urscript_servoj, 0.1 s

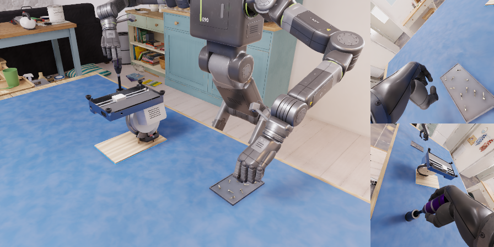R joints 66 80 -74 118 99 -51 -28, 375 -273 215, 0 0 -100, 51 86 0, 29, tips 16 28 124, 24 72 125, 6 71 125, -10 43 56, -22 42 51. L joints 30 71 -46 80 81 -35 -9, 470 492 75, 0 1 -100, -98 18 0, 4, tips 17 -33 107, 18 -61 107, 6 -43 74, -10 -40 66, -21 -39 60. Torso joints 347. Base. Camera 1058 834 621, -62 -62 -49, -71 70 0
servoj([1.1569, 1.3902, -1.3001, 2.0631, 1.7254, -0.8874, -0.4889]) # right
rq_move(179) # right
set_thumb([0.016, 0.028, 0.124]) # right
set_index([0.024, 0.072, 0.125]) # right
set_middle([0.006, 0.071, 0.125]) # right
set_ring([-0.010, 0.043, 0.056]) # right
set_little([-0.022, 0.042, 0.051]) # right
servoj([0.5151, 1.2387, -0.8095, 1.4040, 1.4154, -0.6126, -0.1582]) # left
rq_move(245) # left
set_thumb([0.017, -0.033, 0.107]) # left
set_index([0.018, -0.061, 0.107]) # left
set_middle([0.006, -0.043, 0.074]) # left
set_ring([-0.010, -0.040, 0.066]) # left
set_little([-0.021, -0.039, 0.060]) # left
set_torso([0.347])
set_base([0.000, 0.000, 0.0000])

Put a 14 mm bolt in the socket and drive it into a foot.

servoj([1.1905, 1.3954, -1.2670, 2.0716, 1.7544, -0.9407, -0.4710]) # right
rq_move(218) # right
set_thumb([0.019, 0.059, 0.112]) # right
set_index([0.022, 0.056, 0.121]) # right
set_middle([0.006, 0.054, 0.119]) # right
set_ring([-0.010, 0.042, 0.056]) # right
rq_move(246) # left
set_thumb([0.018, -0.033, 0.107]) # left
set_index([0.019, -0.061, 0.107]) # left
set_ring([-0.010, -0.040, 0.065]) # left
set_base([0.000, 0.000, -0.0001])
